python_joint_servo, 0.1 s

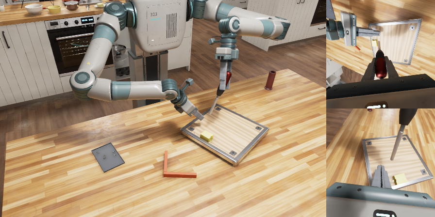R joints 64 38 -83 110 -97 50 -25, 534 1 89, 0 65 -76, 100 0 0, 2. L joints 81 36 -75 125 -111 90 -67, 571 87 253, 35 -20 -91, -39 85 -34, 32. Torso joints 711. Camera 1320 -554 820, -74 34 -58, 42 91 0
right.servo_j([1.111, 0.656, -1.449, 1.914, -1.687, 0.874, -0.437])
right.gripper.move(0.002)
left.servo_j([1.418, 0.628, -1.304, 2.186, -1.933, 1.564, -1.163])
left.gripper.move(0.032)
torso.move(0.711)

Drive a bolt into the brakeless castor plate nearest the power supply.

right.servo_j([1.120, 0.627, -1.427, 1.827, -1.492, 0.922, -0.716])
right.gripper.move(0.000)
left.servo_j([1.363, 0.745, -1.229, 2.331, -1.910, 1.567, -0.843])
left.gripper.move(0.022)
